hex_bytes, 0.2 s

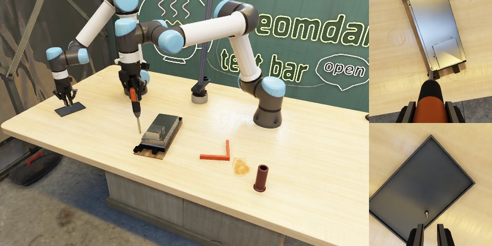R -645 742 1371, 3 100 -1, 100 -3 -3, 16. L -207 529 1040, 2 100 1, 82 -1 -58, 35. Camera 811, 0 54 84, 100 0 0

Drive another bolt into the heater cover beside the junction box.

8187DD82E83980A7C3D008007FE800800800800B4E
